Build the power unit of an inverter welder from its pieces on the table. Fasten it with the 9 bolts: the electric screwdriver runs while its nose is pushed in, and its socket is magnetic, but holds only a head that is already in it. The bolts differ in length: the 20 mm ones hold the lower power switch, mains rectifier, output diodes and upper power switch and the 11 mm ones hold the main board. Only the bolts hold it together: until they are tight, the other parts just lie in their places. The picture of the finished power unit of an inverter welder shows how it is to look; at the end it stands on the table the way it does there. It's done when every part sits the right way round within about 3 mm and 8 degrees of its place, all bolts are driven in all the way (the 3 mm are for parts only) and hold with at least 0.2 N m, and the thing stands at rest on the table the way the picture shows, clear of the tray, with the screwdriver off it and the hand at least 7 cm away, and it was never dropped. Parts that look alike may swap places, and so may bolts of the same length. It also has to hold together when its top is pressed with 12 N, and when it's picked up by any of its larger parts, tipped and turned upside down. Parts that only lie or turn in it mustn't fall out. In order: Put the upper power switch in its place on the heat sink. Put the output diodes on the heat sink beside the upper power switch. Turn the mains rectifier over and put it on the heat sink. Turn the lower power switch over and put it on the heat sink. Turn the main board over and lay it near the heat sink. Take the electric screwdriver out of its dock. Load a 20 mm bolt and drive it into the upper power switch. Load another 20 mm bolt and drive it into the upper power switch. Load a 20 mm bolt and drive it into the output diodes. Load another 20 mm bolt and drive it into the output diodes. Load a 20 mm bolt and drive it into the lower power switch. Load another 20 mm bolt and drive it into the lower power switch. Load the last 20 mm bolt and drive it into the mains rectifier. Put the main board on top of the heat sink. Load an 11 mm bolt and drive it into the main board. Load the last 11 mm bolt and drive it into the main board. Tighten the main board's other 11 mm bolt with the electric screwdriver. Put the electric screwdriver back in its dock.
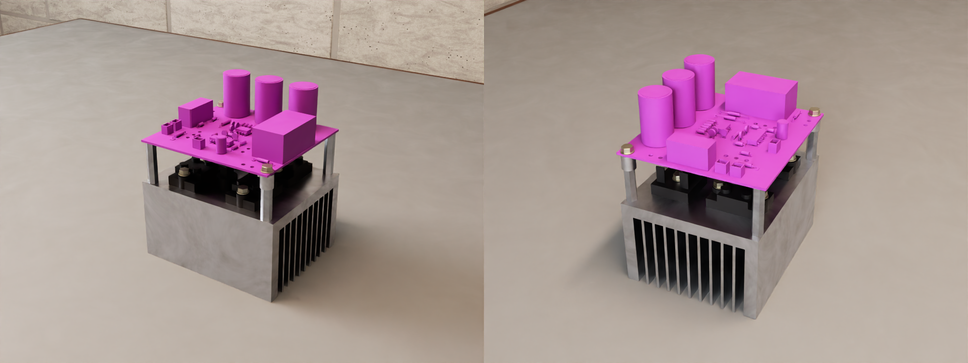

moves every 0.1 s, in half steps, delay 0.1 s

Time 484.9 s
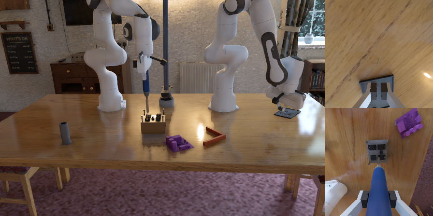C520 R475578574500600501488501401032e419484670 L659637602491599509435487575007e602492612

L540520574488478485500
L530518559491482489500
L522514540495488492500
L515510527497492494500
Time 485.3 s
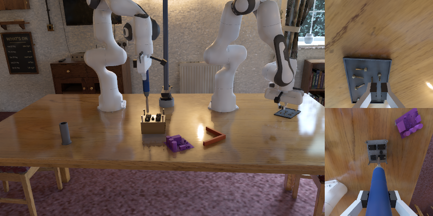C520 R475578574500600501488501401032e419484670 L667640615499600501425499566007e611494613

hold
L502502504
L500500500500500500500
hold
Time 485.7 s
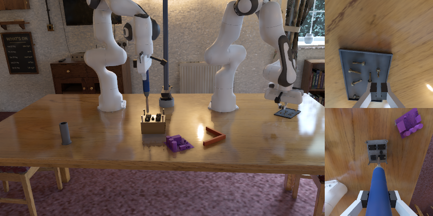C520 R475578574500600501488501401032e419484670 L667641616500600500424500565007e613494613

L500500500
hold
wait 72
R500502498 L500506500
R500506498 L500518498500502500500
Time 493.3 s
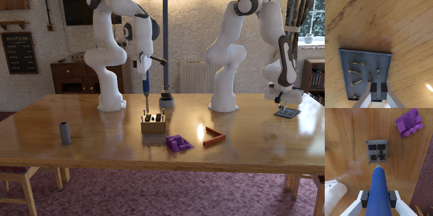C520 R475578574500600501488501401032e419484670 L667641616500600500424500565007e613495612

R500510498 L498526498
R500508500 L498526498
L498518500
L500512500
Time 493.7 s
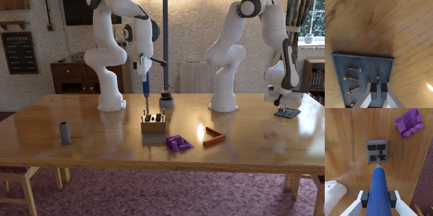C520 R475580573500600501488501401032e419484669 L667646616500600501425500566007e617498608

L500508500
L500508500
L500506500
L500504500
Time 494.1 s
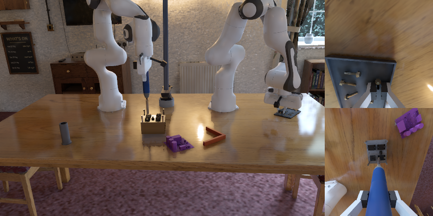C520 R475580573500600501488501401032e419484669 L667647616500600501425500566007e618500607

L500504500
L500504500500500500493
R500504500
hold
hold
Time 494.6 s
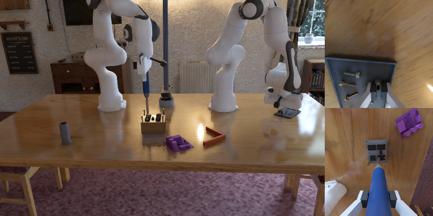C520 R475580573500600501488501401032e419484669 L667647616500600500425500566003e618500607

hold
hold
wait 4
L500502500
L500488500
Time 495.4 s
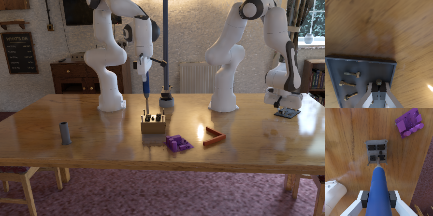C520 R475580573500600501488501401032e419484669 L667647616500600500425500566003e618500607

L500474500
L502468498
L498474500
hold
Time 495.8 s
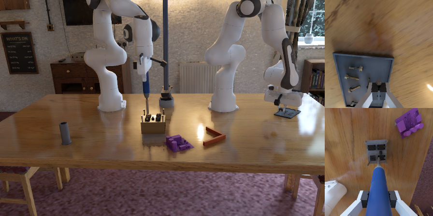C520 R475580573500600501488501401032e420484669 L667643616500600500425500566003e614495612

L500496500
hold
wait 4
R498500500
R498498500
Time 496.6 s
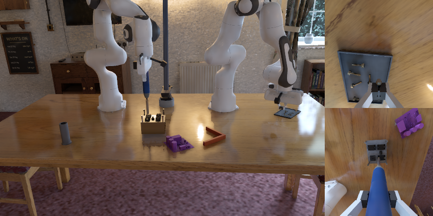C520 R475580573500600501488501401032e419484669 L667642616500600500425500566003e613495612

R498496502
R500496500
R500498500
R500502500
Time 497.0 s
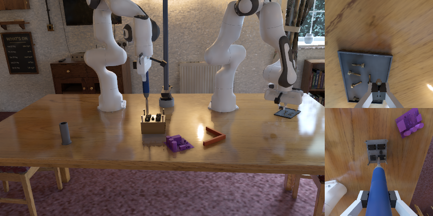C520 R475580574500600501488501401032e419484669 L667642616500600500425500566003e613495612

R500502500
hold
hold
hold
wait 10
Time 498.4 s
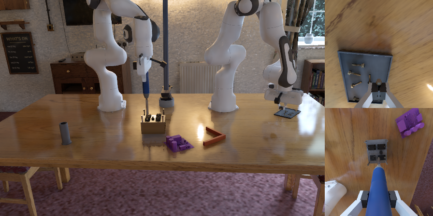C520 R475581574500600501488501401032e419484669 L667642616500600500425500566003e613495612

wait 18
R500500500
R500504500
R500510500
R502512500
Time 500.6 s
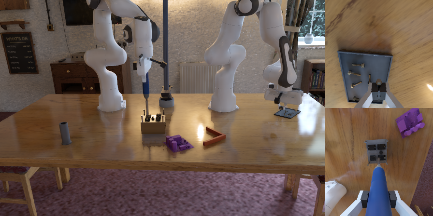C520 R475582574500600501488501401032e420484668 L667642616500600500425500566003e613495612

R500508500
R500504500
R500504500
hold
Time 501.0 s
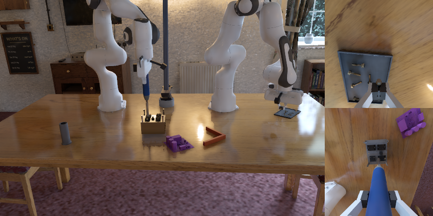C520 R475583573500600501488501401032e420484668 L667642616500600500425500566003e613495612

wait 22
L498498498
R500506500 L491496489500502504500
R500508500 L483492474503506508500
R500510500 L471486451503510512500
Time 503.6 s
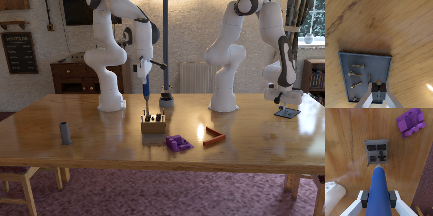C520 R475584573500600501488501401032e420484667 L666641614498600501426498567003e611494613

R498510500 L459480430504514516500
R498510500 L449478417504518520500
R498510500 L445478413504518522500
L445480411502518524500
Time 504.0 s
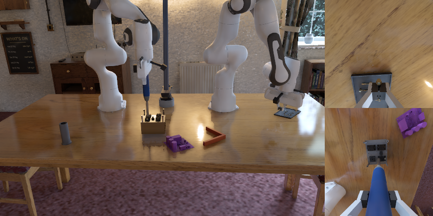C520 R475584573500600501488501401032e420484667 L657637599486599505434487574003e603491615

R500510502 L445482409502518524500
L445482407501518526500
L443482407501518526500
L441482407499518526500
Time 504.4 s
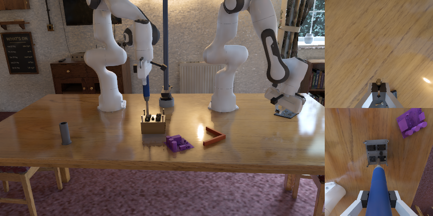C520 R475584573500600501488501401032e420484667 L645633580470595510448475581003e600491613

L439484410499516526500
R498508500 L433484414497516528500
R498510500 L426484419497518530500
L416480428495518533500
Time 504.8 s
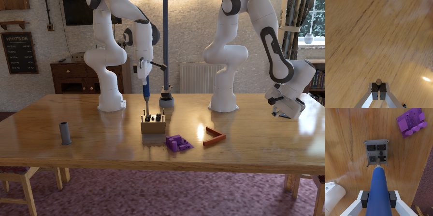C520 R475585573500600501488501401032e420484667 L631630562455588515464466587003e597494606

L410478441493518533500
L403476455493516533500
L397476470493516535500
L392476485491514535500
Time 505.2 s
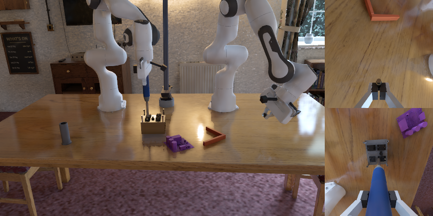C520 R475585573500600501488501401032e420484667 L612625551439576520484463592003e595496604

L393476497491514533500
R500510502 L394478508491512533500
L395478516491510531500
L394480525493510531500
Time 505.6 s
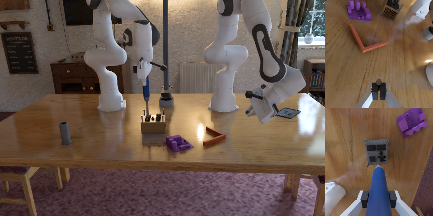C520 R475585573500600501488501401032e420484666 L589620551425562524502467594003e593494606

L394480529493510529500
L397480532491508529500
R498510500 L398478530489506529500
L396482530491506529500
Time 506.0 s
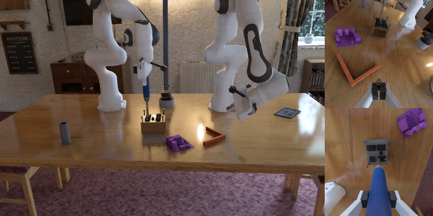C520 R475585573500600501488501401032e420484666 L564615558415545527517475595003e590492609

R498510500 L396486528491506529500
R500510502 L394492529489506529500
R500512502 L396496528489504529500
L400504530491504529500e465516475
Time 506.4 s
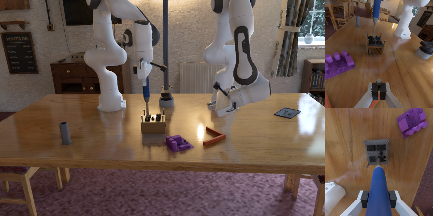C520 R475585573500600501488501401032e420484666 L545613564410531529525485596003e585493608

L406510529491502529500
L418512524490500525500
L433512517492498519500
L453510509495498513500
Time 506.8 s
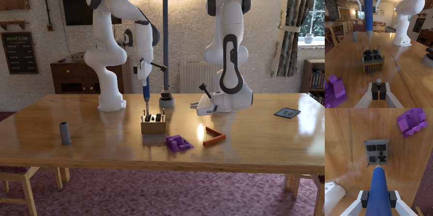C520 R475586573500600501488501401032e420484666 L527615570406516530530496595003e578497602

L471510507497498508500
L486506501
L494502501498500502500
hold
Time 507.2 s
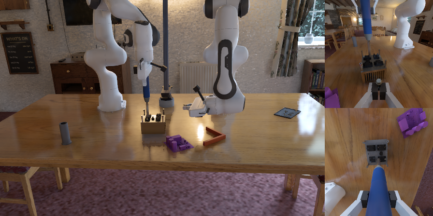C520 R475586573500600501488501401032e420484666 L521617571405512529529499596003e577499600

hold
hold
hold
hold
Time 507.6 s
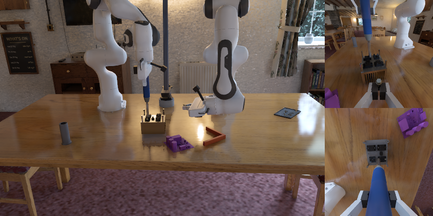C520 R475586573500600501488501401032e420484666 L521617571405512529530500596003e577499600

hold
R498506500
R498496500
R498484500
R499476494
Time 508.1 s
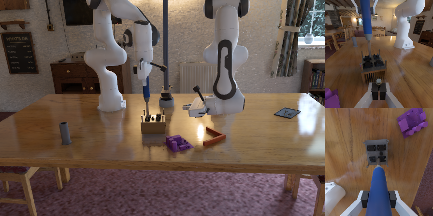C520 R475585573501600501488502401032e420484667 L521617571405512529529500596003e577499600

R498468484
R499476468
R498494460
R499508470
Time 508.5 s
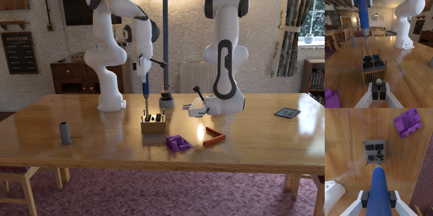C520 R475581569500600501488501401032e420484664 L521617571405512529529500596003e577499600

R498510484
R500508496
hold
hold
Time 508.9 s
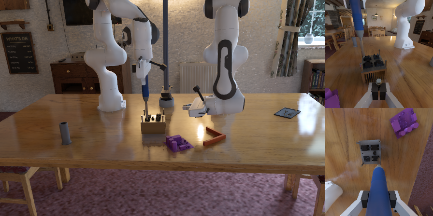C520 R474583566500600501488501401032e420484661 L521617571405512529529500596003e577499600

hold
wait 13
R500504500
R500508500
R502510500
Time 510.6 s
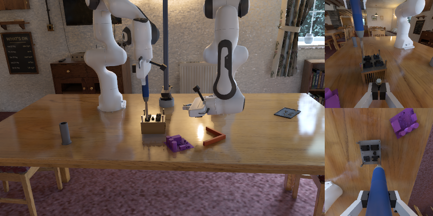C520 R474583566500600501488501401032e420484661 L521617571405512529529500596003e577499600

R502508500
R500508500
R500510500
R500512500
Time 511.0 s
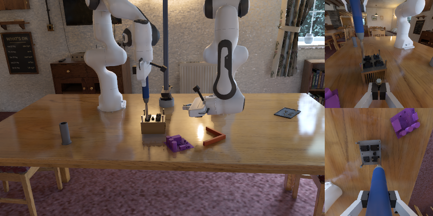C520 R475585566500600501488501401032e420484660 L521617571405512529529500596003e577499600

R500512500
hold
hold
hold
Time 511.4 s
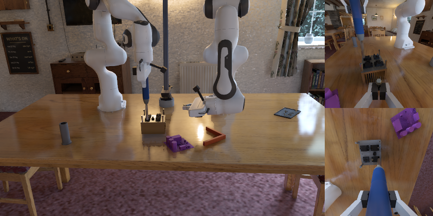C520 R475585566500600501488501401032e421484659 L521617571405512529529500596003e577499600

hold
hold
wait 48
R500502502
R500492502
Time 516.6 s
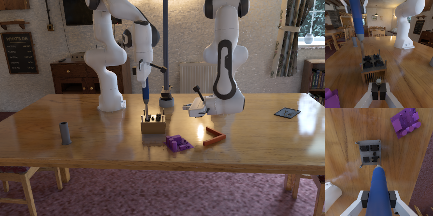C520 R475585566500600501488501401032e421484659 L521617571405512529529500596003e577499600

R500478502
R500462500
R512446501
R532436503
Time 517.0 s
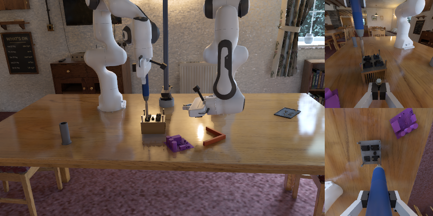C520 R475579566501600501488501401032e420484663 L521617571405512529529500596003e577499600

R559440506
R585456508
R599474508
R605482510
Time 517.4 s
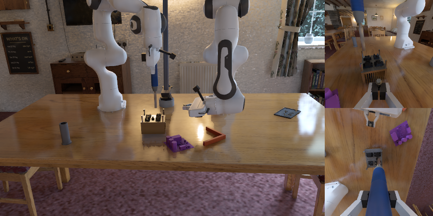C520 R492569568500600501487501401032e422484659 L521617571405512529529500596003e577499600

R603480510
R599482510
R589484507
R575486505
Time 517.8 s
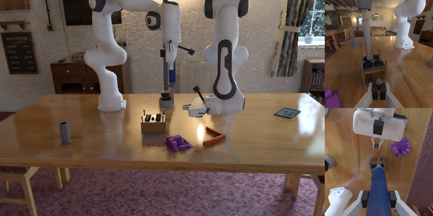C520 R512566570500600501487501401032e427487649 L521617571405512529529500596003e577499600

R555488505
R536492502
R522496502
hold
